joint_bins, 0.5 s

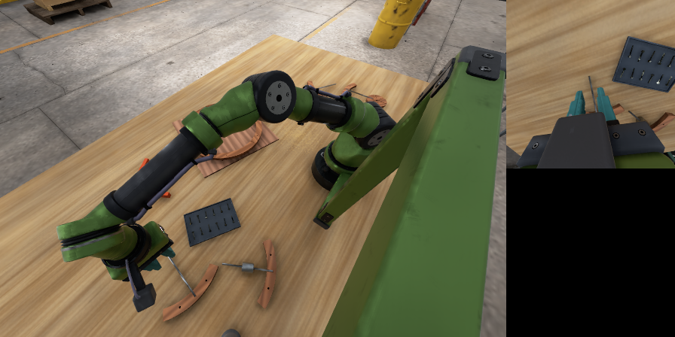R joints -51 60 36 55 -57 87 63, 226 526 69, 0 0 -100, -13 -99 0, 26. Camera 23 444 534, 34 -44 -83, -79 -61 0

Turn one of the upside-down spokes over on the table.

133 144 124 122 130 114 125 43
